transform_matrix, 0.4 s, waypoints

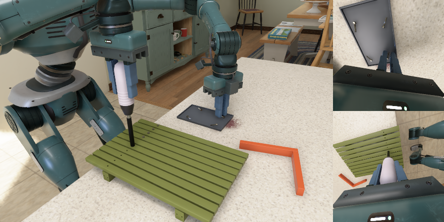R 424 -124 184, 1 0 -100, -100 0 -1, 33. L 528 163 20, 0 0 -100, 40 92 0, 10. Base. Camera 780 -465 394, -52 71 -48, 82 57 -4
right matrix: 0.003 -1.000 0.006 0.424 -1.000 -0.003 0.003 -0.124 -0.003 -0.006 -1.000 0.184; gripper: 0.033
left matrix: -0.915 0.403 -0.002 0.528 0.403 0.915 -0.001 0.163 0.002 -0.002 -1.000 0.020; gripper: 0.010
base: 0.000 0.000 0.000

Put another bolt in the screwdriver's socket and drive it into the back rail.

right matrix: 0.002 -1.000 0.006 0.425 -1.000 -0.002 0.003 -0.124 -0.003 -0.006 -1.000 0.180; gripper: 0.000
left matrix: -0.915 0.403 -0.003 0.529 0.403 0.915 -0.001 0.163 0.003 -0.002 -1.000 0.013
